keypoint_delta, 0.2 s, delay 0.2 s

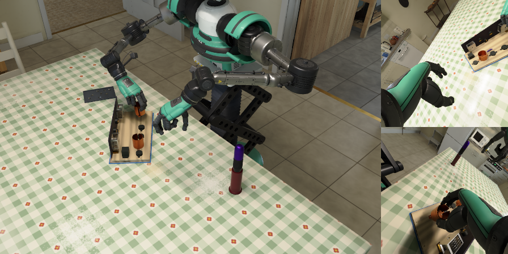R -225 975 1335, 12 99 3, 67 -6 -74, 37, tips 16 20 125, 24 72 126, 7 72 126, -10 43 56, -22 42 51. L -64 833 1007, 1 100 0, 99 -1 15, 62, tips 15 -8 125, 24 -85 126, 6 -85 125, -10 -40 66, -21 -39 60. Base. Camera 1069, 0 63 77, 100 1 0

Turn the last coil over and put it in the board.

R519524504476499478464505507t502519496i499490498m500490497r500500500l501499500 L500500500496500500505500501t500500500i500500500m500500500r500500499l500500500
